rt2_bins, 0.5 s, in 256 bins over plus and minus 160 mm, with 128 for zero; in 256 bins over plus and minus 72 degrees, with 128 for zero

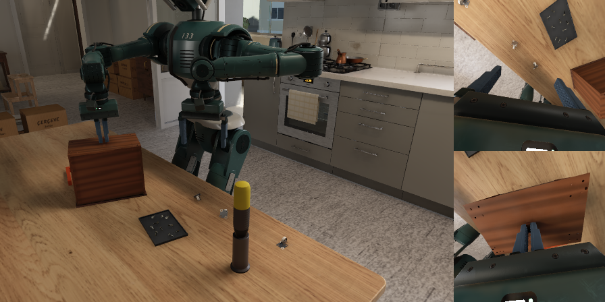R 487 79 200, -2 -1 -100, 94 -35 -1, 7. L 315 381 230, 0 0 -100, 54 -84 0, 110. Base. Camera 895 1104 577, -63 -68 -38, -73 68 1

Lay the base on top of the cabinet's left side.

0 125 126 128 128 128 128 255 128 128 128 128 128 128 0 128 128 128
